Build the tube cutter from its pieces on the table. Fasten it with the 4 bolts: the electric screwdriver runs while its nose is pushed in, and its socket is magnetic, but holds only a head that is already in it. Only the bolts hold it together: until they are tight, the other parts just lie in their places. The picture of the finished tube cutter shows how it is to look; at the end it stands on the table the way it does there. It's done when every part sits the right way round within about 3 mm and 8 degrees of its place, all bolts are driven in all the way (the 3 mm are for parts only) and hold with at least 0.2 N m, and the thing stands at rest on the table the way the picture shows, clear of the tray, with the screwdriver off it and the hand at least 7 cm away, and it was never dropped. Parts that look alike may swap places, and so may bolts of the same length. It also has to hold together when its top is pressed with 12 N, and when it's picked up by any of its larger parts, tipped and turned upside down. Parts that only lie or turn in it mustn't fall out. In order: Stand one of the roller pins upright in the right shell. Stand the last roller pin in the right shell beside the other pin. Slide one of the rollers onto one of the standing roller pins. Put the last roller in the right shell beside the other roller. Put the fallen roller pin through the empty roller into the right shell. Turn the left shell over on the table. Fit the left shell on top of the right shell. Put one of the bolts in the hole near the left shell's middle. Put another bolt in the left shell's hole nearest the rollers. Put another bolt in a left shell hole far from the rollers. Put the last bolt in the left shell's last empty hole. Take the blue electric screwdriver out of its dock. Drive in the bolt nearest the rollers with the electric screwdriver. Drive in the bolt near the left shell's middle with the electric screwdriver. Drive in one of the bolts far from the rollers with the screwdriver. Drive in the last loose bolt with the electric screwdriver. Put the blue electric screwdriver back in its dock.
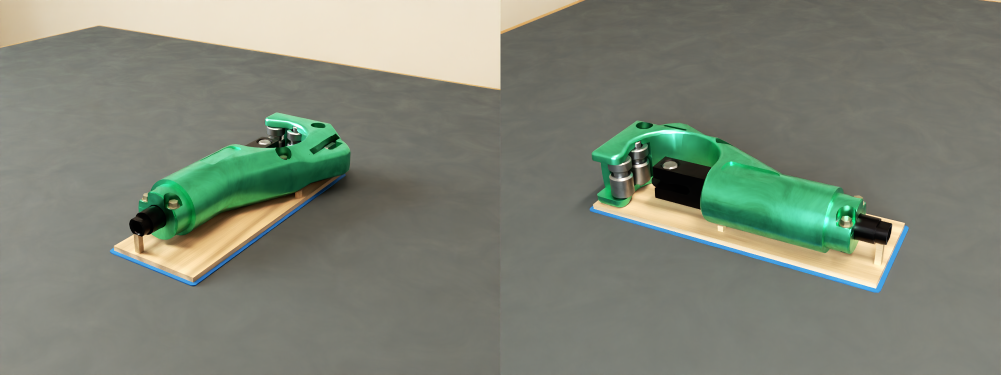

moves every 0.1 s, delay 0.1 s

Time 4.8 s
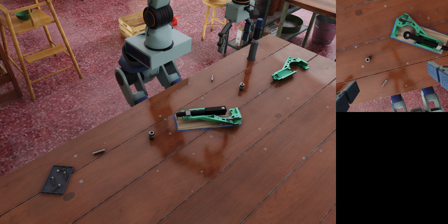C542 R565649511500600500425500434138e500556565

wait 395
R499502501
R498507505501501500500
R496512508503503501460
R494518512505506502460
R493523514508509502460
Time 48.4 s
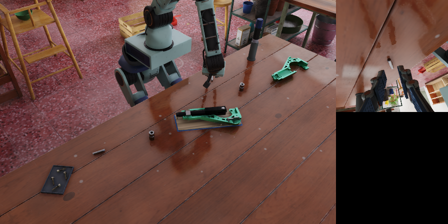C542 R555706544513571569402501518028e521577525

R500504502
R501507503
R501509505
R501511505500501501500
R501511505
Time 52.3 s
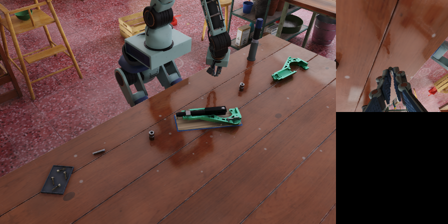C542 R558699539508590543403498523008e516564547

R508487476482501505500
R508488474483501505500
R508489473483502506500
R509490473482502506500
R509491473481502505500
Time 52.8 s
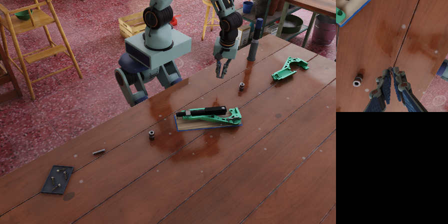C542 R562693525499599512404495527008e515560558

R508494473482502505500
R509495473482501505500
R509496474482501506500
R508497474482502506500
R507498474481502506500
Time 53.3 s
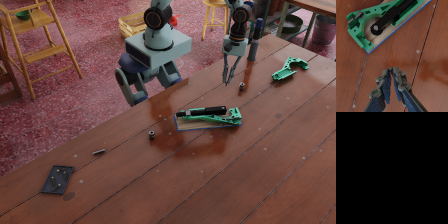C542 R567689511489597479405496531008e522562563

R506500475482502505500
R505501476482502505500
R505504478483501505500
R506505481484501505500
R505507484485501504500
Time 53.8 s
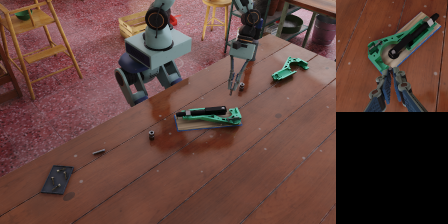C542 R570690498479584450407498536008e536568568

R504509489487501504500
R503511493490501503500
R502514495492500502500
R500514497495500502500
R499511499
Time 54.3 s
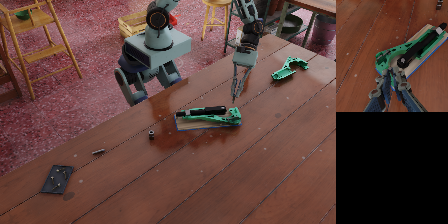C542 R572695492474571435407500537008e549578574

R500507499500500500500
hold
hold
hold
hold
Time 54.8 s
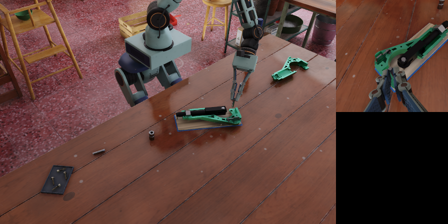C542 R572698492473571434407500538008e550579574

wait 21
R499501501500500499500
R499503501501500498500
R499504500
R499505500
R500505500
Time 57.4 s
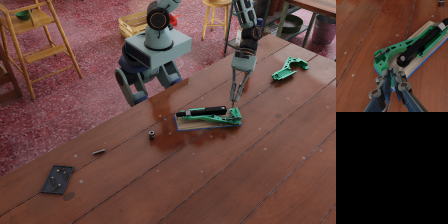C542 R571699492474572435407501538008e550579574

R500505500
R500505500
R499505500
R499505500
R500505499
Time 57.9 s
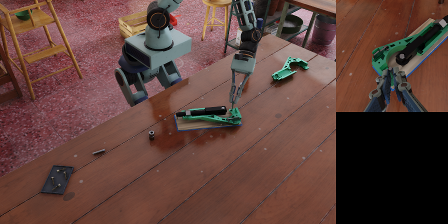C542 R571702492474572435407501538008e552581574

R500504499
R500503500
hold
R500502500
R500502500
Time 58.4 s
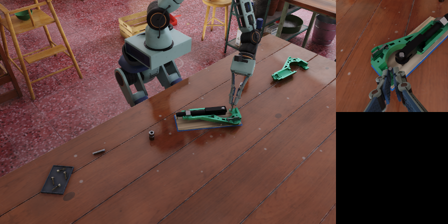C542 R571704492474572435407501538008e553582574

hold
R501501500
R500502500
R500502500
R500501500
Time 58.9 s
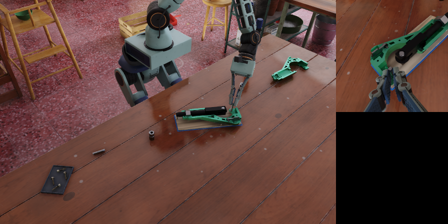C542 R571705492474572435407501538008e554582574

R500501500
hold
hold
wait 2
R500500500500500500514
R500500500500500500505
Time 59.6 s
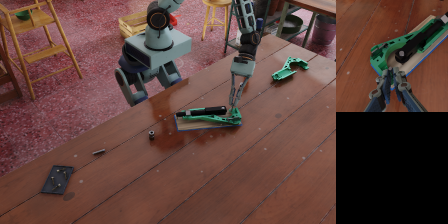C542 R571705492474572435407501537009e554583574

hold
hold
hold
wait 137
R501495502
R503488504
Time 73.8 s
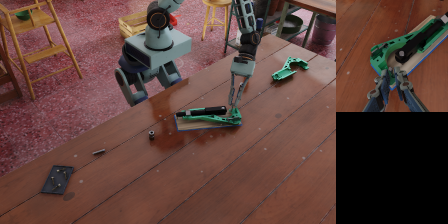C542 R571705492474572435407501537013e554583574

R504479508
R503473509500501500515
R489472504500504500500
R471475495500507500500
R458482486500508500500
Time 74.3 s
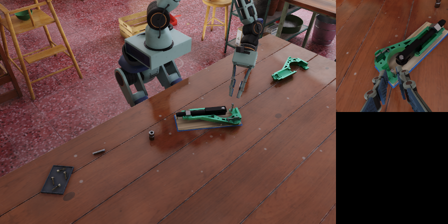C542 R571694495473572436408501540028e546575575

R454489482500508501500
R454494481500508501500
R453496480500508501500
R453497479500508501500
R453498479500508500500e490495485
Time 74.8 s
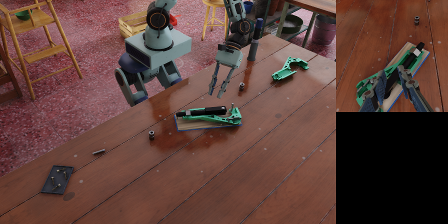C542 R544688485463572441416501554028e536568569

R454498479500507500500
R454499478500506500500
R455500479499506501500
R455501479499507501500
R454502480500507501500
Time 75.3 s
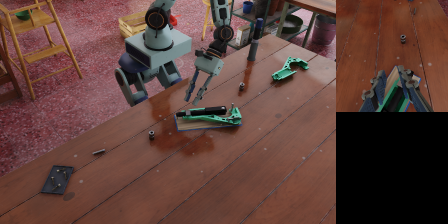C542 R522687474456572446422501563028e533567563

R455502479500506500500
R455502479500506500500
R457503479500507500500
R458505479499507500500
R456507479499506501500e501511473
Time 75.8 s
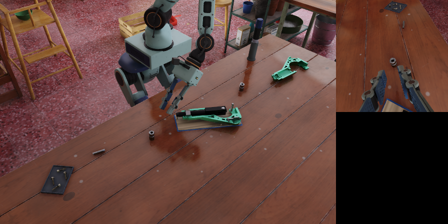C542 R495689462449572453432500574028e533571549

R456506479499506501500
R455506478500506500500
R455506478500506500500
R454507479499507500500
R457508479499507500500
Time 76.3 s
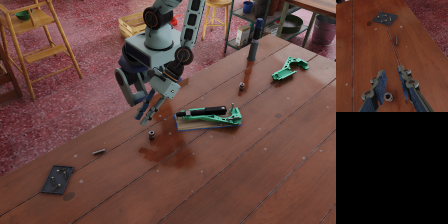C542 R472692452443571459441500580028e531576535

R458510479500507500500
R461511481500506500500
R464511483499506501500
R470511485499505501500
R476512487500504500500
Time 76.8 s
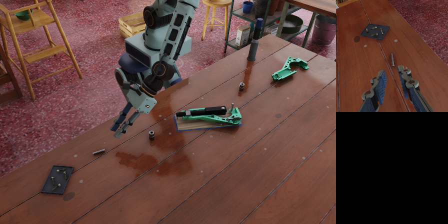C542 R448699440437571467453500588028e522586516

R482512490500503500500
R488513493500502500500
R494511495499501500500
R496508497
R499505499
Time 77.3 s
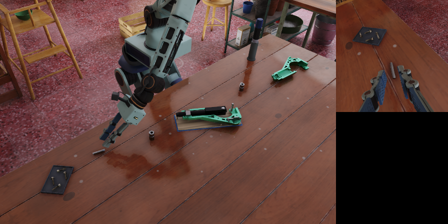C542 R441705436436571470457500590028e519593509

Re497499499
hold
hold
hold
hold
hold
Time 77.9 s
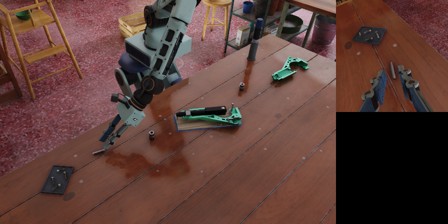C542 R441706436436570469457500590028e518592508

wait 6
R500501500500500500490
R499504499
R497508499
R496511498
R496511498
R496511498501499499500
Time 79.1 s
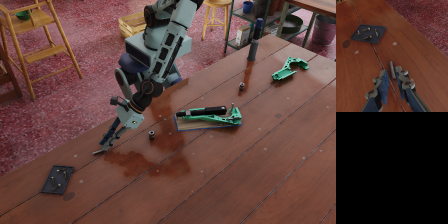C542 R440710435436570469457500590018e519596506

R496510499
R497508499
R499505499
R499503500
R499502500
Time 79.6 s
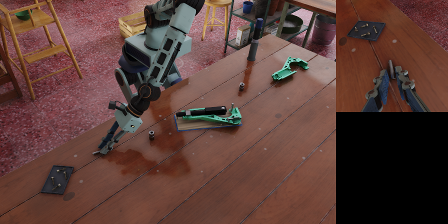C542 R438713435437571469456500590018e518598504

hold
R499502500500500500482
hold
hold
hold
hold
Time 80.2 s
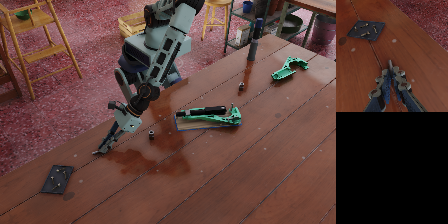C542 R438713435437571469456500590008e518599504

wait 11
R499499500
R500493500
R500486500
R501481501
R500481500
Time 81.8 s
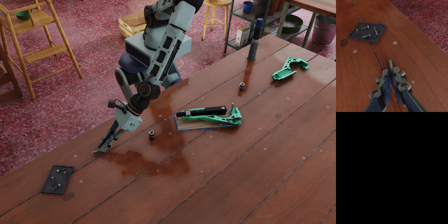C542 R438711435437571469456500590008e517596505

R500485499
R500491499
R500496500
hold
hold
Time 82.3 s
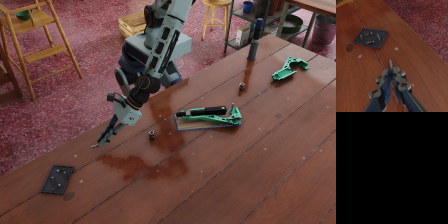C542 R438704434437571469456500590008e515591508

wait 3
B500504500
B500511500
B500518500
B500523500
B500528500
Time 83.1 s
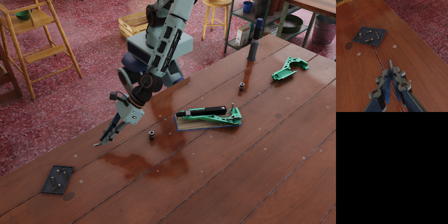C542 R442704438437571469456500590008e520591513

B500531500
B500534500
B500535499
B500534499
B500532500
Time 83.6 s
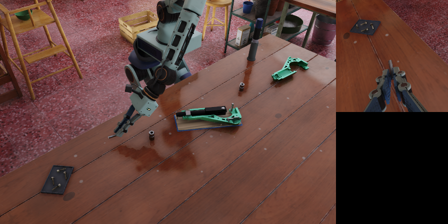C542 R456704450437571469456500590008e534591525

B500529500
B500525500
B500520500
B500514500
B500507500
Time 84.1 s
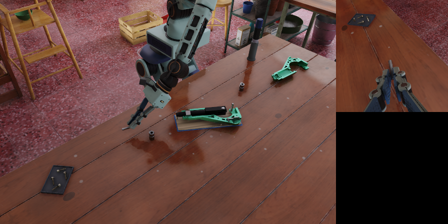C542 R465704458437571469456500590008e542591532

hold
hold
hold
hold
hold
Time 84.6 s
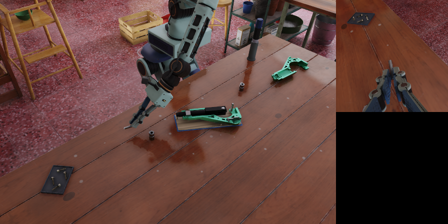C542 R467704459437571469456500590008e543591533

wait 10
R502499500
R508497502500500499500
R516495504500501497500
R524492506501502494500
R531490508502503491500
R539488510503504487500
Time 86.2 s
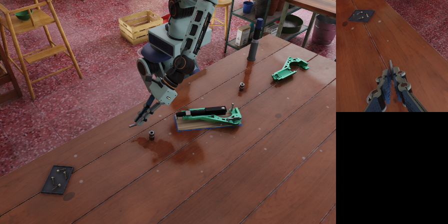C542 R473702461440574470457502590008e542586536

R545488510503505484500
R546488510503505482500
R546488511504505481500
R546488511504505481500
R546489510503505481500
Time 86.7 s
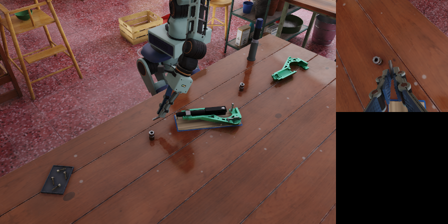C542 R499695467464591479468509594008e528572548

R546489510503505481500
R545490510503505481500
R543491509503505482500
R541491509504505482500
R541491509503505481500e484497504
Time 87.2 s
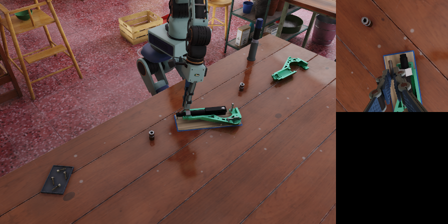C542 R523689473494599486480512597008e522568553

R541493508503505481500
R540493509503506481500
R539494509503505481500
R537495508503505481500
R536497507503505481500
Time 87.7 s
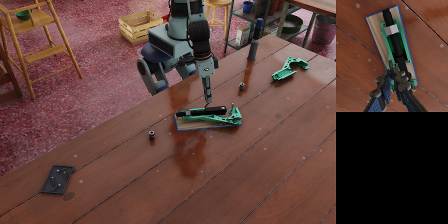C542 R545685477526596490494512599008e515567555

R534499506503505481500
R531501506503506481500
R528503506503506481500
R523506506503505482500
R518509504503504483500e474514485
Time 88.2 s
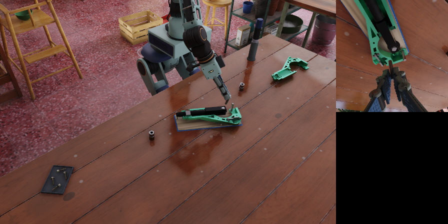C542 R561685481553585491506507600008e509569552

R512513503502504486500
R506519502502503490500
R503523502501502494500
R502523501
R500520501
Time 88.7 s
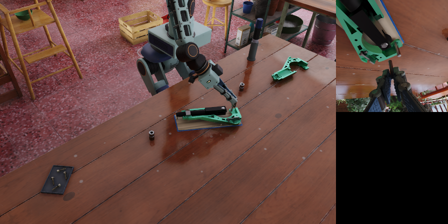C542 R567695482570571491513500599008e497579542

R500514500
R499509500
R499504500500500500500
hold
R500500500
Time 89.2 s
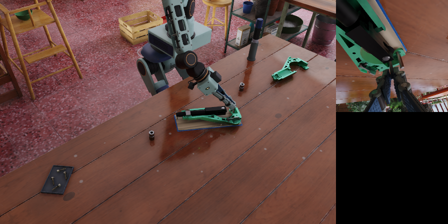C542 R567700482570571491513501599008e496582539

hold
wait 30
R501502499499500500500
R501504498
R500505499499500500500
R500504499
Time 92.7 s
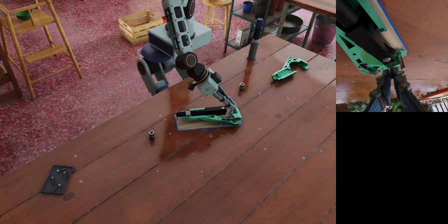C542 R567701482570571490513501599008e496582539

R500503499
R499503499
R499502500
R500502500
hold
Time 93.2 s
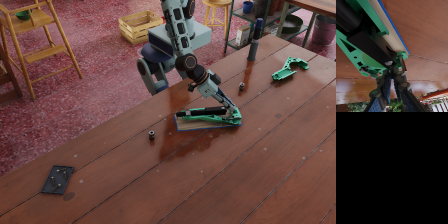C542 R567703482570571490513502599008e495584538

R500502500
R500502500
R500502500
R500502500
R500502500
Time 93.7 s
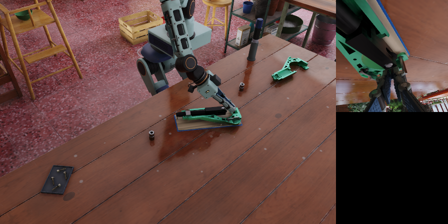C542 R567704482570571490513502599008e495584537

hold
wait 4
R500500500500500500514
R500500500500500500505
hold
hold
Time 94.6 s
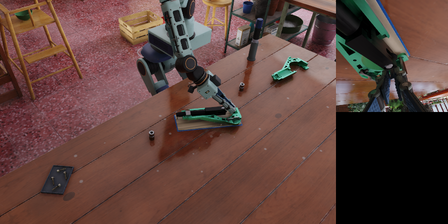C542 R567704482570571490513502599013e494585537

hold
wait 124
R499499500
R497494500
R494487501
R492479502
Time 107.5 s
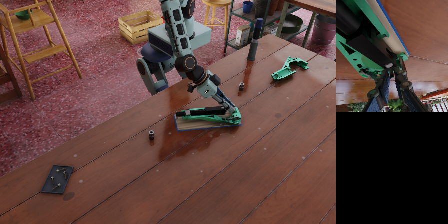C542 R566703482570571490513502599013e495583539

R491474505500499503530
R495473513500497508500
R502474523500495513500
R511480530500494515500
R518486535500493516500
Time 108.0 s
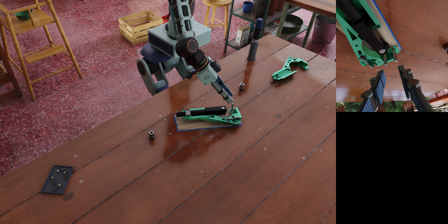C542 R563690487562578492509504600039e503571550

R523492538501493517500
R525496540500494517500
R525499540500494517500
R524502539500493517500
R524506537500494516500
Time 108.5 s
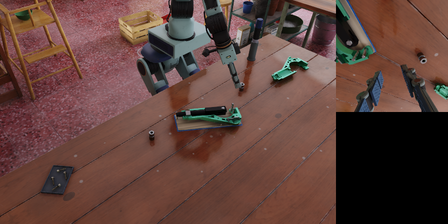C542 R576686510534594497495505600043e524560570

R523510536500494515500
R520512531500495514500
R517514525500496513500
R513515519500496511500
R509516513500497508500e517508489
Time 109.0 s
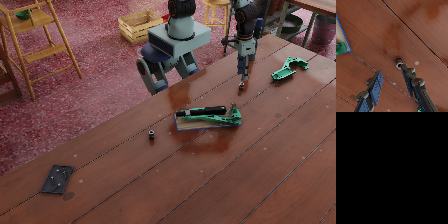C542 R586692525510600499484503599043e535561572

R505517508501498506500
R503515504501499503500
R501511502500499501500
R500507501
hold
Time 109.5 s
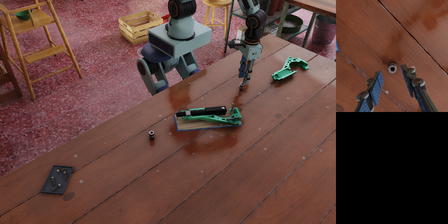C542 R589700529500600499480501598043e542565567

R500501500
hold
hold
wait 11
R500501500500500500490
R500505500
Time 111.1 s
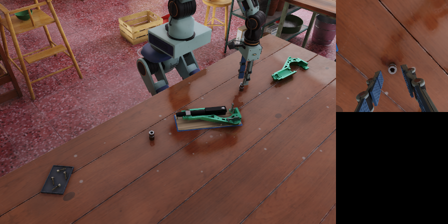C542 R589700529500600499480501598038e542565566

R500509500
R501511501
R501512501
R500513500
R500512500
